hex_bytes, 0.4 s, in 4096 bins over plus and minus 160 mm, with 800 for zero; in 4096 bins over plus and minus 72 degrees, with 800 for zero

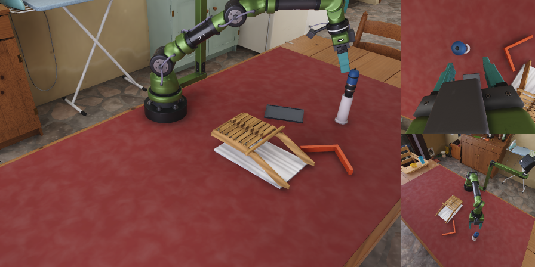R 499 531 1166, 34 94 -8, -22 -1 -98, 64. Camera 771, 0 58 82, 100 -1 0

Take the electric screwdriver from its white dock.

89375192C849863756515
